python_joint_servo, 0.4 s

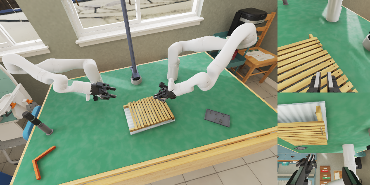R joints -81 70 -86 140 -161 -32 -106, 277 -199 190, 1 87 -50, -100 1 0, 62. L joints -35 66 -67 110 7 47 89, 353 87 137, -41 -69 -59, -89 44 11, 10. Camera 908 -95 795, -69 8 -72, 21 97 -10
right.servo_j([-1.408, 1.227, -1.499, 2.449, -2.806, -0.552, -1.849])
right.gripper.move(0.062)
left.servo_j([-0.606, 1.144, -1.167, 1.918, 0.119, 0.818, 1.559])
left.gripper.move(0.010)

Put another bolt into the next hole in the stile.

right.servo_j([-1.408, 1.225, -1.500, 2.450, -2.806, -0.552, -1.850])
left.servo_j([-0.661, 0.963, -1.088, 1.838, 0.182, 0.977, 1.489])
